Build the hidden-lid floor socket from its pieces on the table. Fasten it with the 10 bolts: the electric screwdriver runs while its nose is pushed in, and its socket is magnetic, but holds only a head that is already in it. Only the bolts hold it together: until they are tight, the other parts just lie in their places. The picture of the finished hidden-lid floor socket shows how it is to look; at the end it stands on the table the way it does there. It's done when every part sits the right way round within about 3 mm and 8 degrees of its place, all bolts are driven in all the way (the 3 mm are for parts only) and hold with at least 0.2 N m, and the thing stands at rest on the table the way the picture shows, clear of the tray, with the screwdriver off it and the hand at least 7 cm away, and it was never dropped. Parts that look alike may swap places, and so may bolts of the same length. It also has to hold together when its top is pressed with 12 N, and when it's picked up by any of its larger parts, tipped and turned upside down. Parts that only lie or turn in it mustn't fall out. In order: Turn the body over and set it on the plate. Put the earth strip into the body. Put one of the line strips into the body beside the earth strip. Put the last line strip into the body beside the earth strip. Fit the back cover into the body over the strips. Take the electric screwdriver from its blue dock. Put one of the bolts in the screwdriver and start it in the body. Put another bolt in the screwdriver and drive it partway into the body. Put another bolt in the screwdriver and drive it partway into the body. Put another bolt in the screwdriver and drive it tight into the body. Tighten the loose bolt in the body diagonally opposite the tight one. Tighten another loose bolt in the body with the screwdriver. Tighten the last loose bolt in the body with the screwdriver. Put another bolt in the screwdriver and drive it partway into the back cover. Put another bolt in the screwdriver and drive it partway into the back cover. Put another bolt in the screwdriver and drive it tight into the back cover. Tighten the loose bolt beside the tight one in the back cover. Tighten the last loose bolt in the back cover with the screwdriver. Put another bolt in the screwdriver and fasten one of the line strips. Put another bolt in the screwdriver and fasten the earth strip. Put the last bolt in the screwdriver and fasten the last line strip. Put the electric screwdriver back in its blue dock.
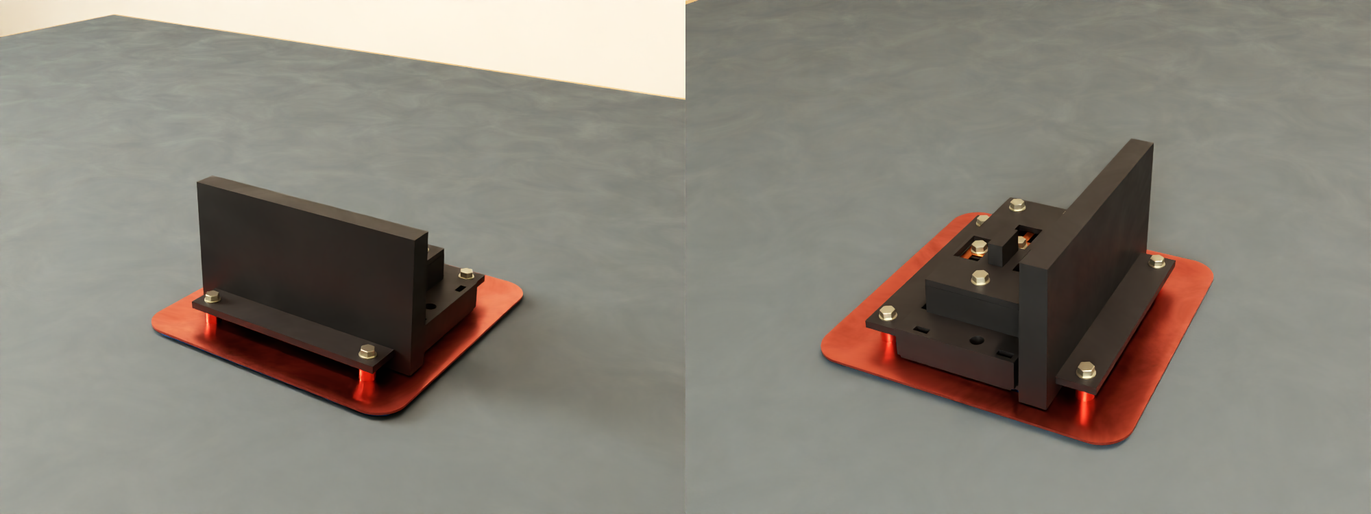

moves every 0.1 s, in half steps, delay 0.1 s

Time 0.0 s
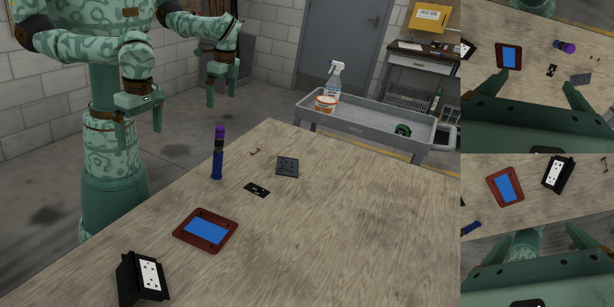C531 R452608449502600501448501415110e385553474 L503603511502600501554498584110e454550564

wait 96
R501498498500498498500 L504500501498502500500
R508498490501492496500 L516500506495508497500
R515496478501484489500 L532502512490516494500
R523496463501476481500 L550502518482526494500
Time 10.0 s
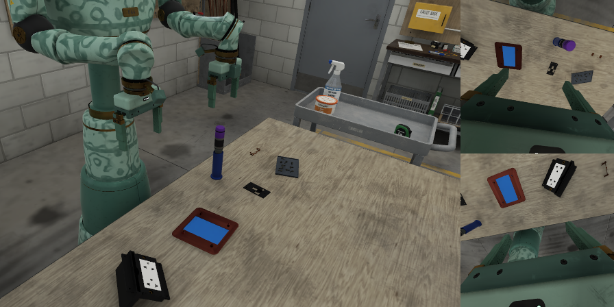C531 R453608447504600501451503413110e385553473 L505603512503600498557500582110e455550565

R532494448500468475500 L569500526477534491500
R543492435498458469500 L582500530474542486500
R547492428495452464500 L591502532470546481500
R549490425492454463500 L591502534470544479500
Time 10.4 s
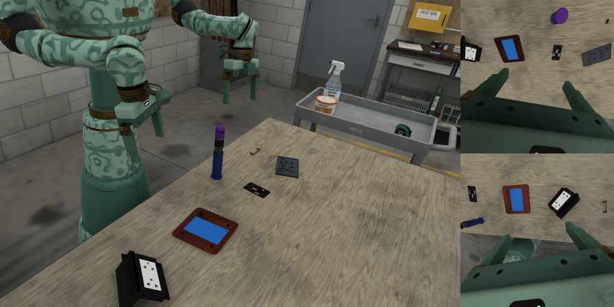C531 R461607435523597504478509403110e383551461 L521604517508598480578507563110e464550577

R547488428491456463500 L586500536472542478500
R541490434489460466500 L579500533474538478500
R532492448491470471500 L567500528478532479500
R522492463493480479500 L551500520483522484500
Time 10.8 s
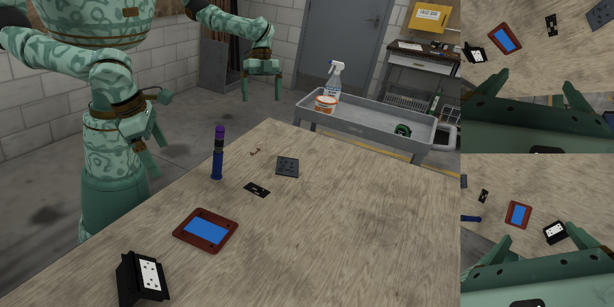C531 R470606420544589508511504401110e383546449 L539604523513590458593503536110e474546590

R513494478495488487500 L530498513491512490500
R504498491 L512498505497504495500
hold
hold
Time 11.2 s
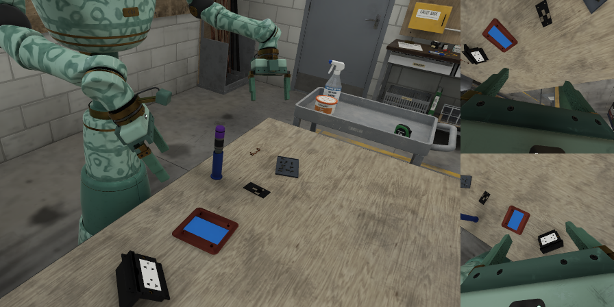C531 R473605416550586510519500402110e384544446 L545604525515587452596499527110e477544593

hold
hold
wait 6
B497496500
B492491500
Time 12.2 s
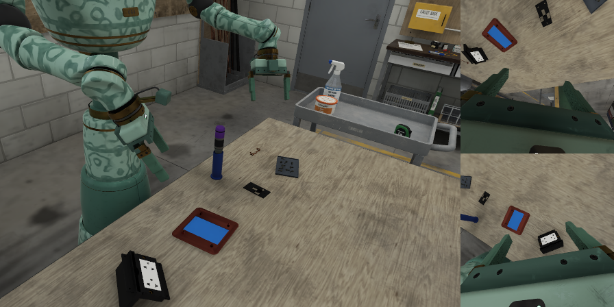C531 R473605416550586509518500402110e384544446 L545604525515587452596499528110e477544593

B488487500
B484483500
B481478500
B478474500
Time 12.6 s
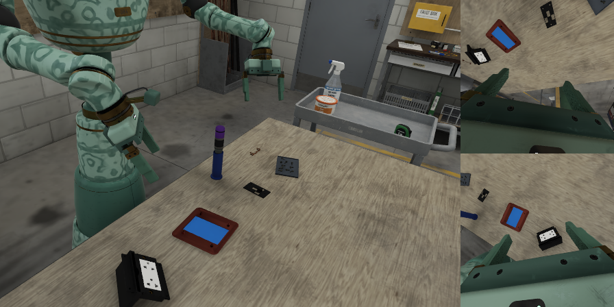C531 R466605414550586509518500402110e377544445 L538604523515587452596499528110e470544591

B474471500
B473470500
L496498501 B471468500
B470466500
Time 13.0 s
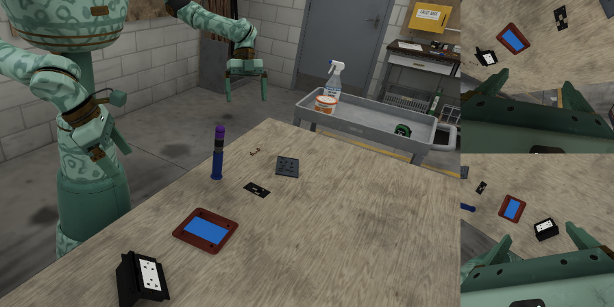C531 R450605410550586509518500402110e362544440 L522604519515587452596499528110e455544586

B470466500
B471467500
B472469500
B474471500
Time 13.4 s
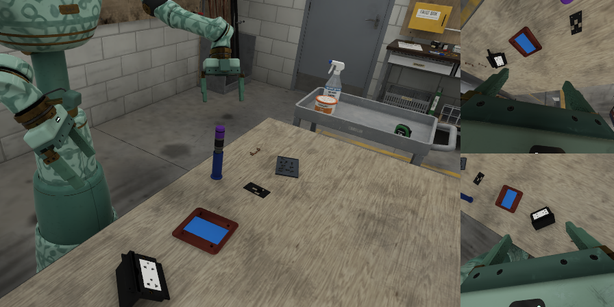C531 R434605405550586509518500402110e343544435 L506604514515587452596499528110e436544581

B477474500
B480477500
B483481500
B487486500
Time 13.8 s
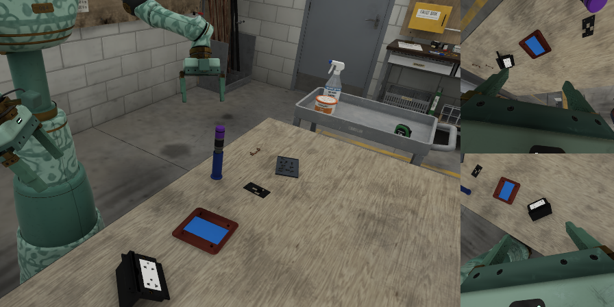C531 R416605400550586509518500402110e328544430 L489604509515587452596499528110e421544577

B492491500
hold
hold
hold
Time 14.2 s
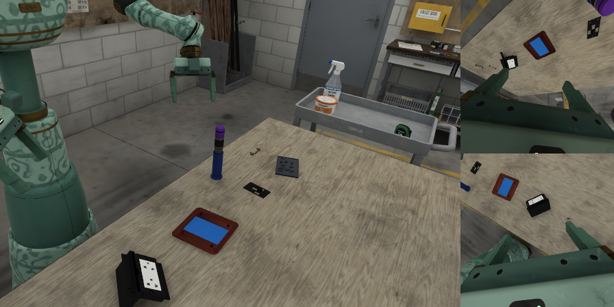C531 R411605399550586509518500402110e323544429 L483604508515587452596498528110e416544575

hold
hold
hold
hold
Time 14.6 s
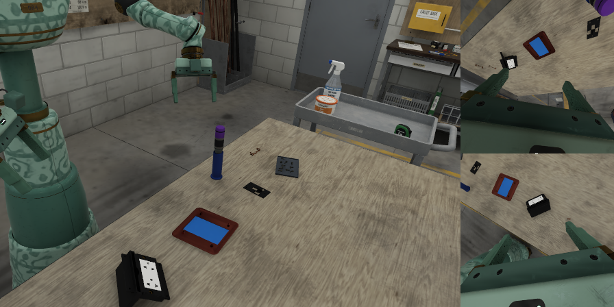C531 R411605399550586509518500402110e323544429 L484604508515587452596499528110e416544575

hold
hold
hold
hold
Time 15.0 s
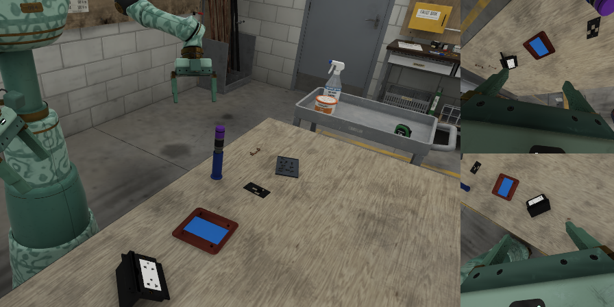C531 R412605399550586509518500402110e323544429 L484604508515587452596499528110e416544575

hold
R500506500e497504495 L500506500e503504505
R500518500e495514489 L500518500e509514510
R500532500e492526486 L500532500e509526512
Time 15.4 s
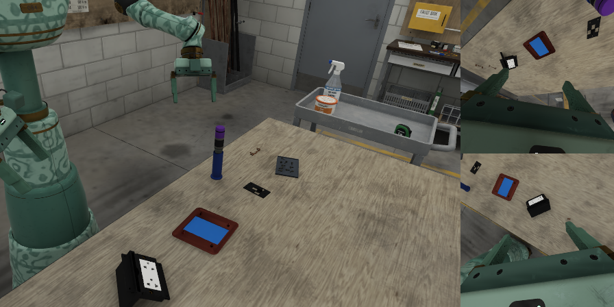C531 R411606399550586509518500402110e323545429 L483605508515586452596499528110e416545576

R500542500e494538485 L500542500e509538512
R498552500e495548487 L500552500e509548512
R498560500e493556487 L500558500e509556510
R500564502e492564486 L500564500e509564512
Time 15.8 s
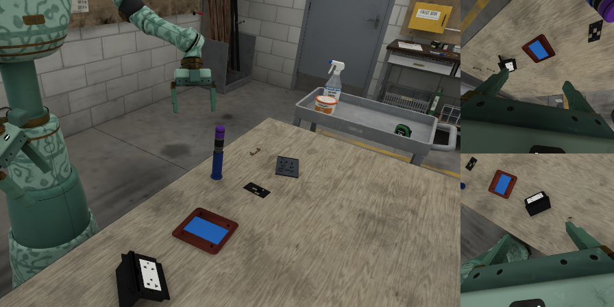C531 R411615399550586509518500402110e322552426 L484614508515587452596499528110e418552578

R500566500e491572482 L500566502e512572515
R500566500e489580480 L499566502e513580519
R500562500e486586477 L500564500e516584523
R500556500e483586473 L500556500e519584526
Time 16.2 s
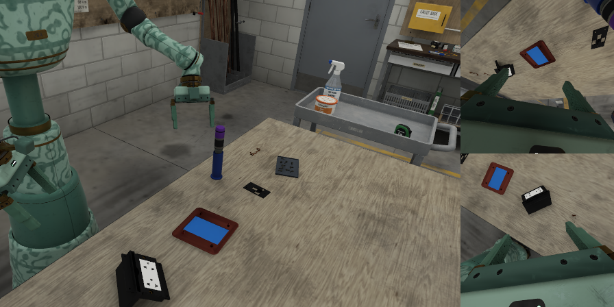C531 R411630399551586509518500402110e322561425 L483628508515586452596498528110e419561578

R501546498e482582470 L502546500e520580528
R502534500e482572470 L501534498e520572528
R502522500e482558470 L501520498e520558528
Re483540473 L500508500e519540526
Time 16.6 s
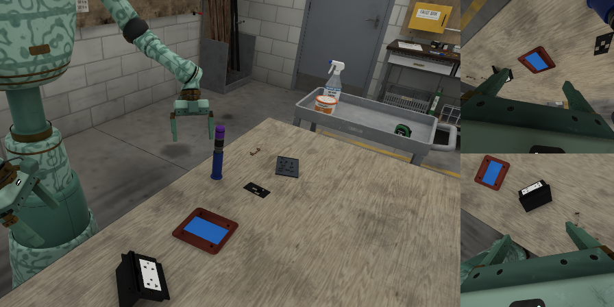C531 R411640399551586509518500402110e322570423 L483639508516586452596498528110e421570579

Re489524480 Le513524519
hold
hold
hold
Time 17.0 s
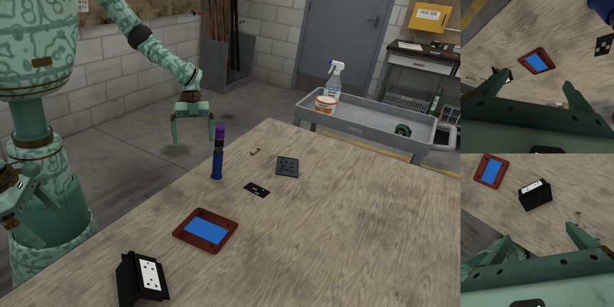C531 R411641399550586509518500402110e320575419 L484640508515587452596499528110e423575582

hold
hold
hold
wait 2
Re495512497 Le501510506
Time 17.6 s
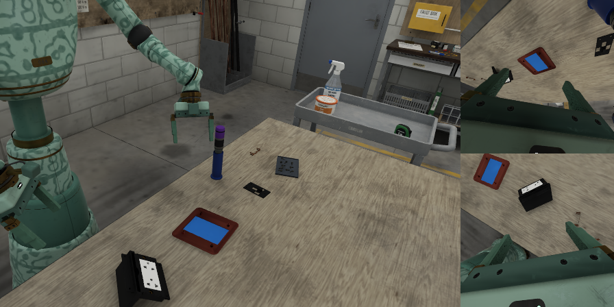C531 R411641399550586509518500402110e320575419 L484640508515586452596499528110e423575582

hold
R498498500e494514493 L500498500e504514507
R500496500
Re494518493 Le504518507
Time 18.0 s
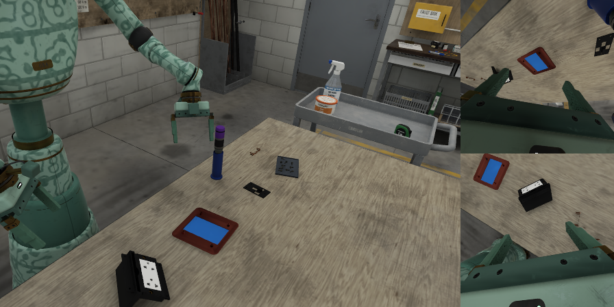C531 R411641399550586509518500402110e319577419 L484640508515587452596499528110e423577583

Re494520491 Le504520509
Re494522491 Le505522511
Re494520491 Le504518509
Re494522491 Le506522509
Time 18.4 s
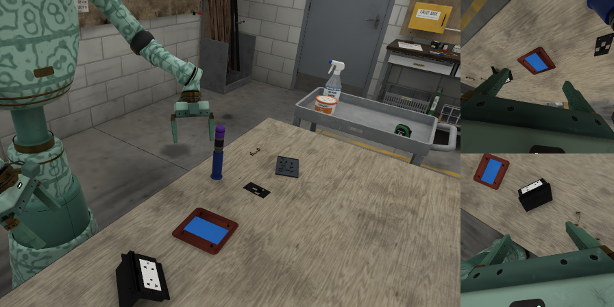C531 R411641399550586509518500402110e317581417 L484640508515587452596498528110e424581585

Re494522491 Le506522509
R500498500e495524489 Le507524511
Re495524489 Le509524510
Re495526487 Le509526510
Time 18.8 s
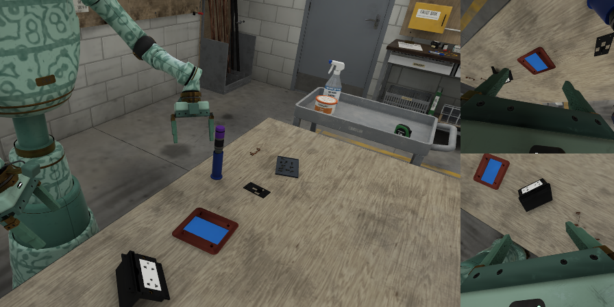C531 R411641399550586509518500402110e316586415 L484640508515587452596498528110e426586587

Re495526487 L500498500e511526510
Re497528486 Le511528510
Re497528486 Le513528509
Re498530484 L500498500e513530509
